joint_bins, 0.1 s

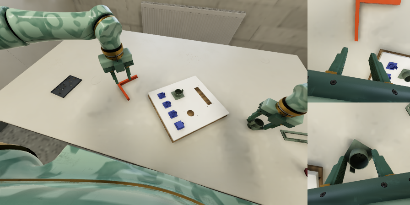R joints 90 68 -98 102 -124 87 -144, 470 -385 44, 0 -1 -100, -43 -90 1, 54. L joints 108 53 -100 113 -120 101 69, 470 239 152, 1 0 -100, 64 -77 0, 46. Torso joints 254. Base. Head 15 58. Camera 169 18 514, 51 14 -85, 26 -97 0

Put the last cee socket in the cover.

128 128 128 128 130 128 127 79 128 128 128 128 128 128 128 106 128 128 128 128 128 128
